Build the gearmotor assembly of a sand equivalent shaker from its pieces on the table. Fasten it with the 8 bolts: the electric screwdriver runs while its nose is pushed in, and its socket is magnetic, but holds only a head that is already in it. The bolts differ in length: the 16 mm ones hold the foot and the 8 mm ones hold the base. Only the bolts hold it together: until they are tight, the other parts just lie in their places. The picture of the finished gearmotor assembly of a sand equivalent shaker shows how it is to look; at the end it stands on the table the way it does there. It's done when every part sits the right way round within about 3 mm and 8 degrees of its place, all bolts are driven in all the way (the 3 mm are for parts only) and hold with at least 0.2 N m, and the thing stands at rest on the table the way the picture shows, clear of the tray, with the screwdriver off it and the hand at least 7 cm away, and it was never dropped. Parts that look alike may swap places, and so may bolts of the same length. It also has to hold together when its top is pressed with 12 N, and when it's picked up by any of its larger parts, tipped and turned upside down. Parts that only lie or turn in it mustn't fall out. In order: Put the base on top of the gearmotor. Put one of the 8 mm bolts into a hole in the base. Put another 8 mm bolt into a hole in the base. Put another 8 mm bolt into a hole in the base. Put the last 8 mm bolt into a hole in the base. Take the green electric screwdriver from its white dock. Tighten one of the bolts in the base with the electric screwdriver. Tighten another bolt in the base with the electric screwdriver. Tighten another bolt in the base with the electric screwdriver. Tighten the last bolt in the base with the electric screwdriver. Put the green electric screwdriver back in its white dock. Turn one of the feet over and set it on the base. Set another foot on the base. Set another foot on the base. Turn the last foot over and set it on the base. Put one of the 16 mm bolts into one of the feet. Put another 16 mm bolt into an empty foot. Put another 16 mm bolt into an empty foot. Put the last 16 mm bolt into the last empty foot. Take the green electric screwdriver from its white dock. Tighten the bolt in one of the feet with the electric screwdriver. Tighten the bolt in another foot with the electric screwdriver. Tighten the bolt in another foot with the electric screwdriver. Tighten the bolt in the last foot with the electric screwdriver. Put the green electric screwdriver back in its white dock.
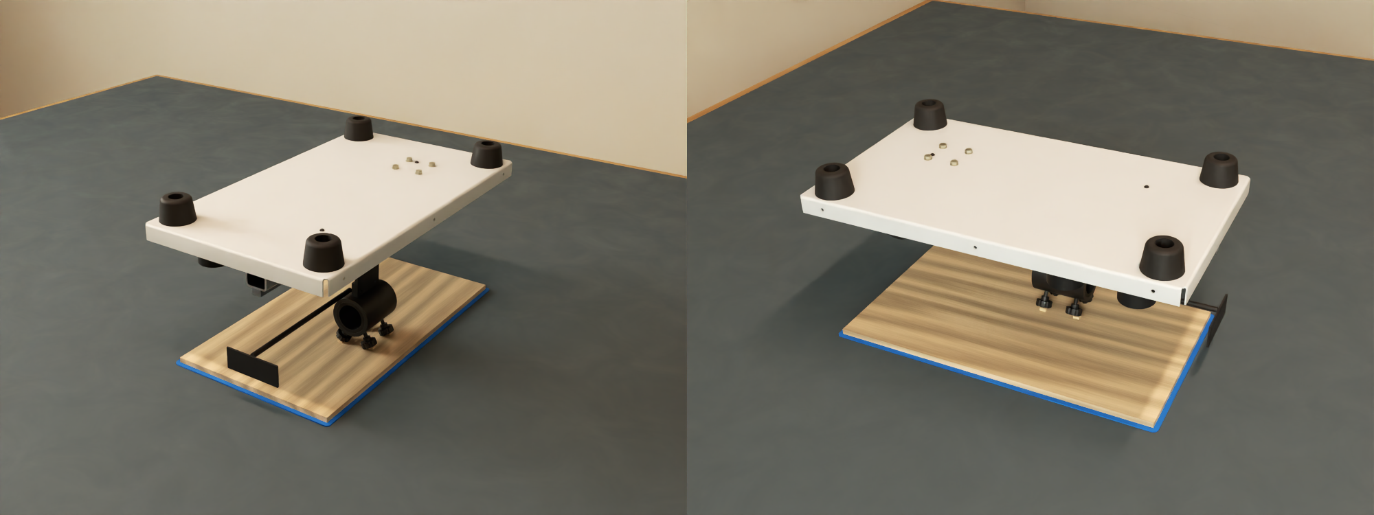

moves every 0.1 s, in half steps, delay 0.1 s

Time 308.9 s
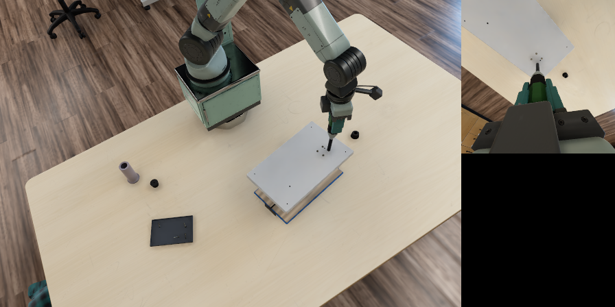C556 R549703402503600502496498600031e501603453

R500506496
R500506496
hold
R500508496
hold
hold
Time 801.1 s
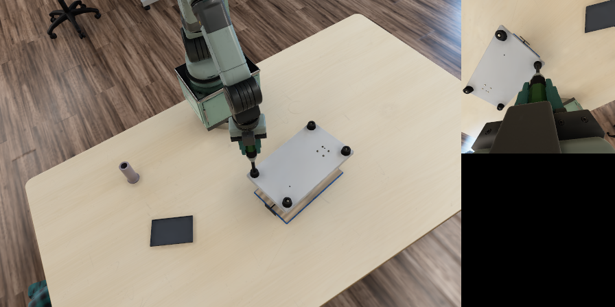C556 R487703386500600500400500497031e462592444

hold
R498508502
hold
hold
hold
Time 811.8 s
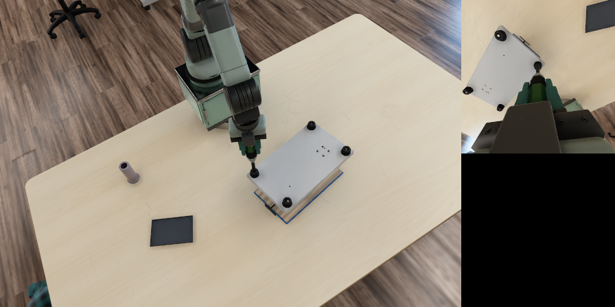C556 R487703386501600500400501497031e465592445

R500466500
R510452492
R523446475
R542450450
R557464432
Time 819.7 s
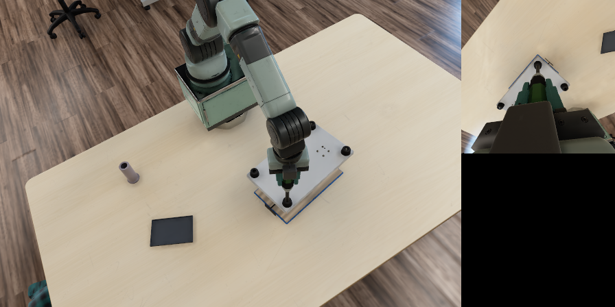C556 R510702358500600500400500497031e480608425

R500502500
R500500500
R498498500
hold
R500500500
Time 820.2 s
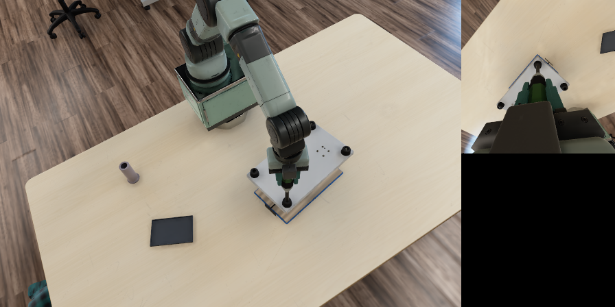C556 R510701358500600500400500497031e479607425

hold
hold
hold
hold
hold
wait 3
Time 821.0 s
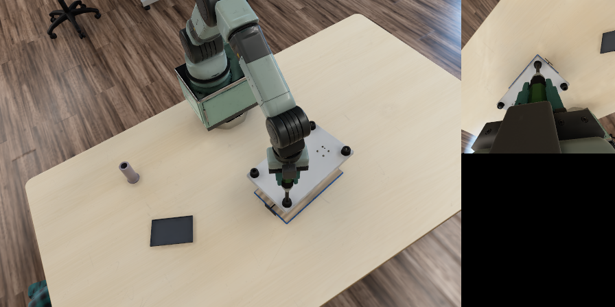C556 R510701359500600500400500497031e479607425

hold
hold
hold
hold
hold
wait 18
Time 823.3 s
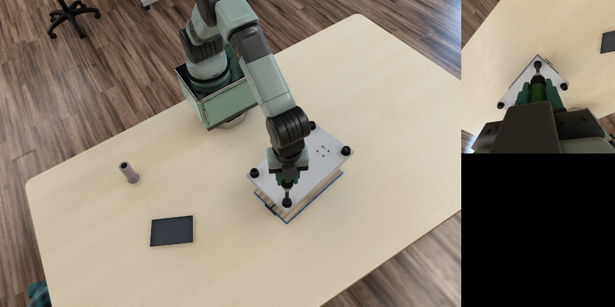C556 R510701359500600500400500497031e479607425

hold
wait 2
R500500498
R500500496
hold
hold
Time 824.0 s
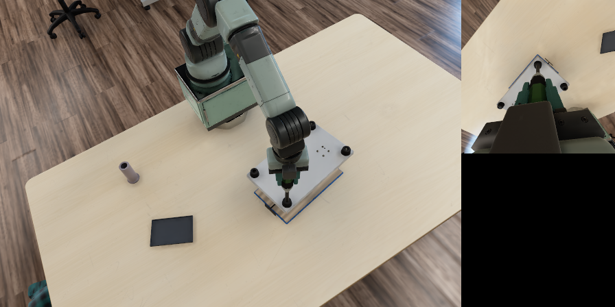C556 R510701358500600500400500497031e479608425

hold
hold
hold
hold
hold
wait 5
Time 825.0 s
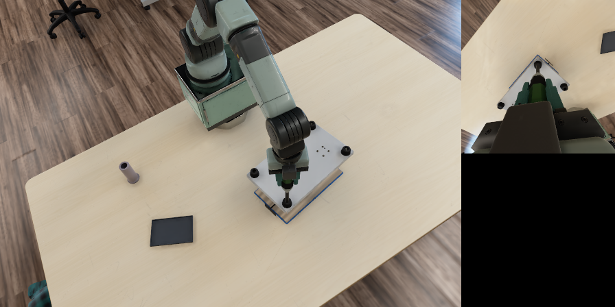C556 R510701358500600500400500497031e479608425

hold
hold
hold
hold
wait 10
R502498500
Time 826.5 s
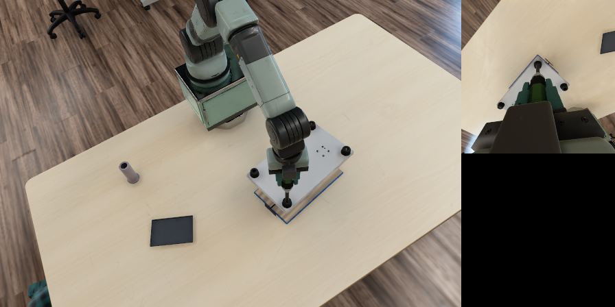C556 R510701358500600500400500497031e479608425

hold
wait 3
R500500500
R498504500
R498508500
R498510502
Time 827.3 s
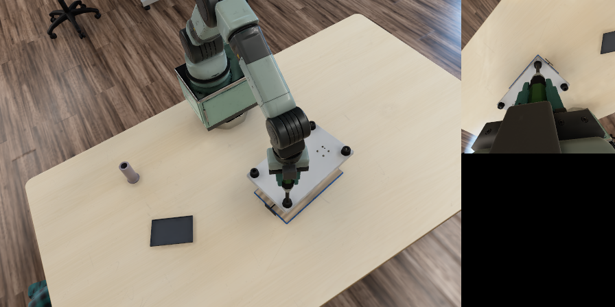C556 R510701358501600500400501497031e479608425

hold
hold
hold
hold
R498508502
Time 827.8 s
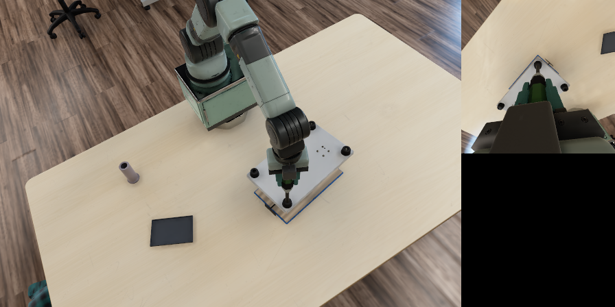C556 R510702358500600499400500497031e479608425

hold
R500508502
hold
hold
R498508502
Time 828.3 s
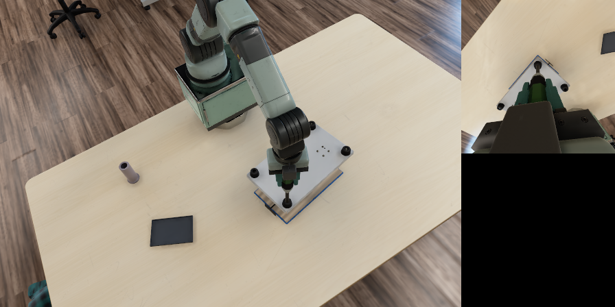C556 R510702358500600499400500497031e479608425

hold
hold
R500508502
hold
hold
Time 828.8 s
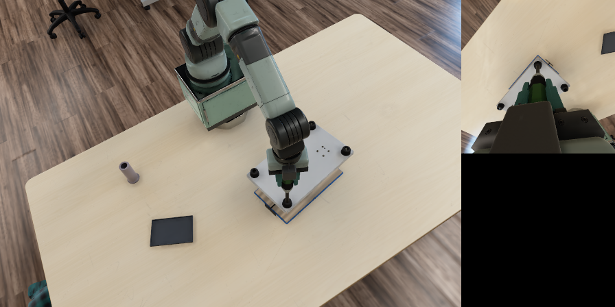C556 R510702358500600499400500497031e479608425

R498508502
hold
hold
R500508502
hold
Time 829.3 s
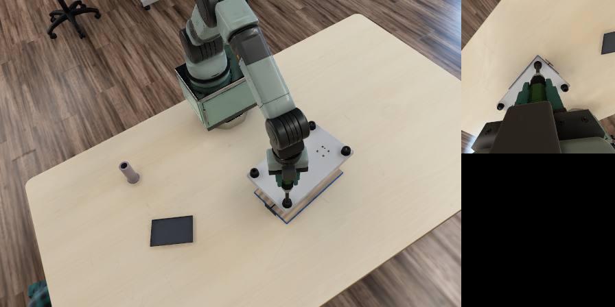C556 R510702358501600499400501497031e479608425

hold
hold
hold
hold
R498510502
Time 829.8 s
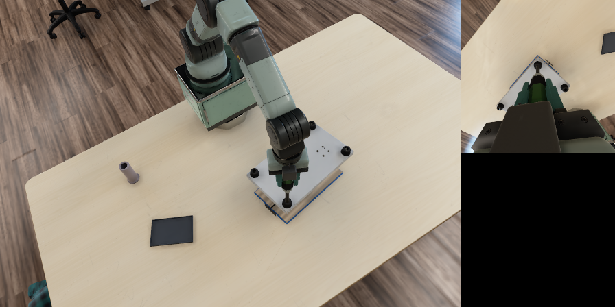C556 R510703358500600499400500497031e479608425

hold
hold
R500510502
hold
hold
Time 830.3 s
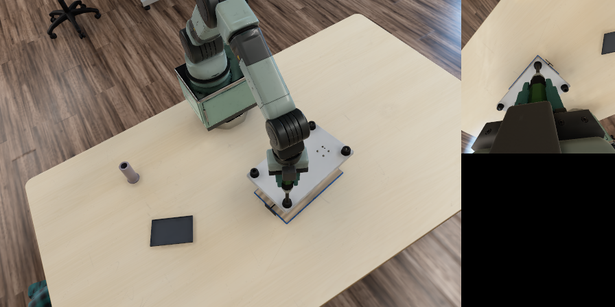C556 R510703358500600499400500497031e479608425

hold
R498510502
hold
hold
R500510502
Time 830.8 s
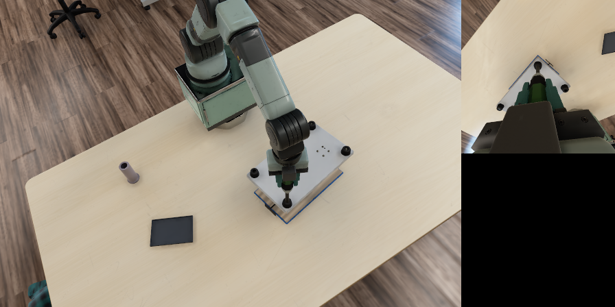C556 R510703358501600499400501497031e479608425

hold
hold
R498510502
hold
hold
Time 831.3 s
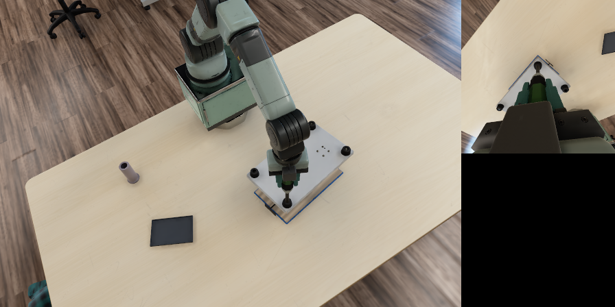C556 R510703358501600499400501497031e480608425

R500510502
hold
hold
R498510502
hold
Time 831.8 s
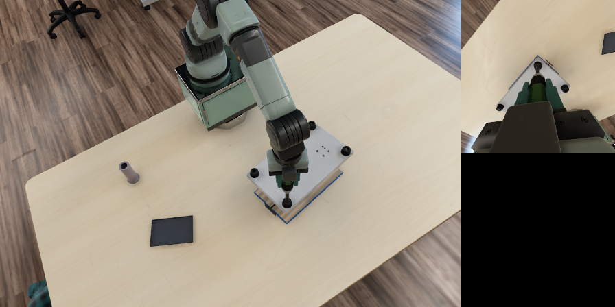C556 R510704358500600499400500497031e480608425

hold
R500510502
hold
hold
R498512502
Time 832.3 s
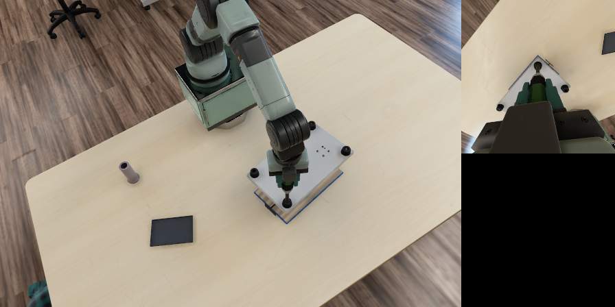C556 R510704358500600499400500497031e480608425

hold
hold
hold
hold
hold
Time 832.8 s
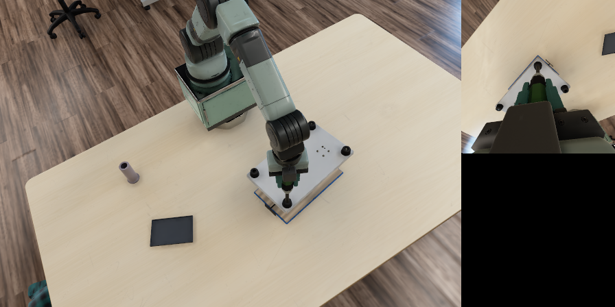C556 R510704358500600500400500496032e480608424

hold
hold
hold
hold
hold
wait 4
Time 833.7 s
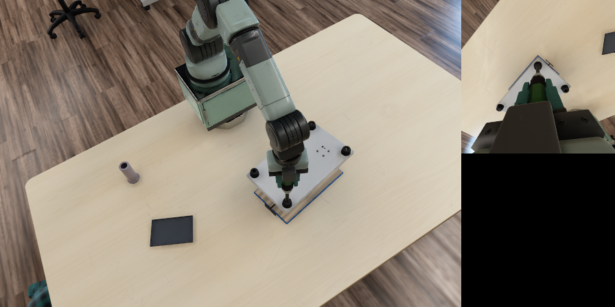C556 R510704358501600500400501497032e480608425

hold
Re516504501
hold
hold
hold
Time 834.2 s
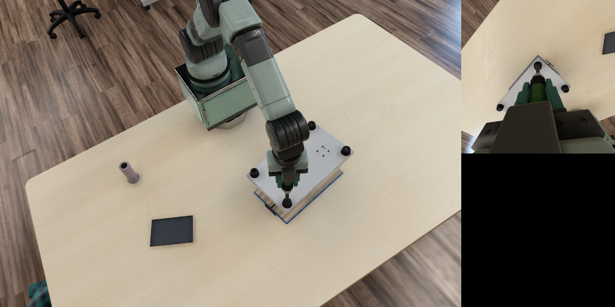C556 R510704358501600500400501497032e481608425

hold
hold
hold
hold
hold
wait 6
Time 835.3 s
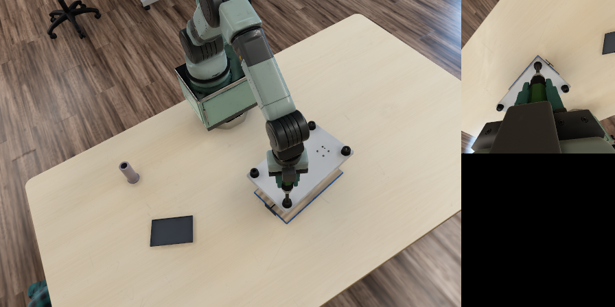C556 R510704358501600500400501497032e481608425

hold
hold
hold
hold
hold
hold
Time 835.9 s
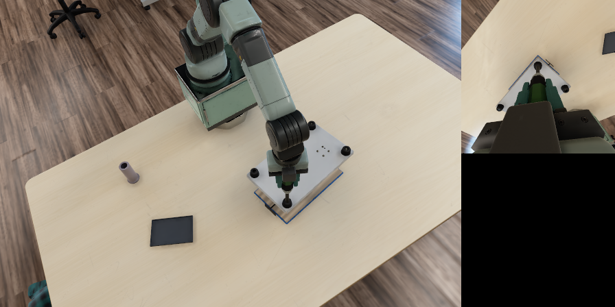C556 R510704358501600500400501497032e481608425

hold
hold
hold
hold
hold
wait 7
